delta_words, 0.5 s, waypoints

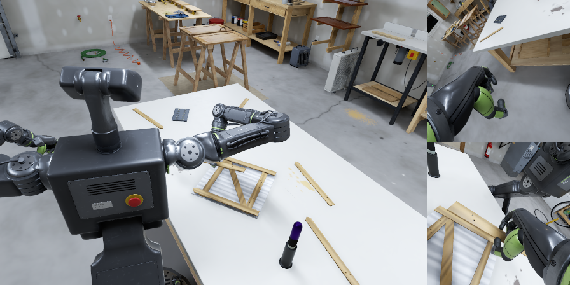R 43 780 911, 6 99 -10, -40 -6 -91, 12, tips 17 28 106, 18 66 107, 7 45 63, -10 43 56, -22 42 51. L -639 771 908, 0 100 0, -36 0 -93, 24, tips 16 -20 107, 16 -74 107, 6 -43 74, -10 -40 66, -21 -39 59. Base. Camera 942, 2 59 81, 100 -4 0

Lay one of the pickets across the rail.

R right 57 down 91 near 35 tipaway 4 cw 3 tipleft 3 close 12t501506497i501495497m500500500r500500500l500500500 L right 1 up 1 near 1t500500500i499500500m500500500r500500500l500500500 B500500500
